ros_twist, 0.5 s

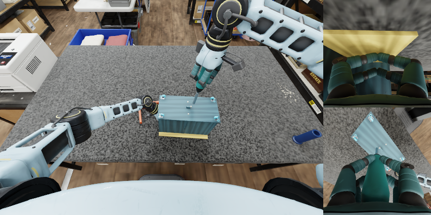R 448 -144 1120, 1 1 -100, -70 72 0, 7, tips 21 -11 128, 19 12 129, -19 6 128, -19 -9 128. L 464 -60 777, -4 -66 -75, 100 -6 0, 0, tips 19 7 108, 19 -5 107, -19 -6 108, -19 6 108. Base. Head 0 58. Camera 124 -1 1458, 53 0 -85, 0 -100 0

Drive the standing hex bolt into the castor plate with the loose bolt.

right_twist: {linear: {x: -0.019, y: 0.018, z: -0.017}, angular: {x: -0.02, y: 0.00, z: 0.02}}
right_gripper: {position: 0.000}
right_thumb: {thumb_x: 0.000, thumb_y: 0.000, thumb_z: 0.000}
right_index: {index_x: 0.000, index_y: 0.000, index_z: 0.000}
right_middle: {middle_x: 0.000, middle_y: 0.000, middle_z: 0.000}
right_ring: {ring_x: 0.000, ring_y: 0.000, ring_z: 0.000}
left_twist: {linear: {x: 0.000, y: 0.000, z: 0.000}, angular: {x: 0.00, y: 0.00, z: 0.00}}
left_gripper: {position: 0.000}
left_thumb: {thumb_x: 0.000, thumb_y: 0.000, thumb_z: 0.000}
left_index: {index_x: 0.000, index_y: 0.000, index_z: 0.000}
left_middle: {middle_x: 0.000, middle_y: 0.000, middle_z: 0.000}
left_ring: {ring_x: 0.000, ring_y: 0.000, ring_z: 0.000}
cmd_vel: {linear: {x: 0.000, y: 0.000}, angular: {z: 0.000}}
head: {pan: 0.00, tilt: 0.00}
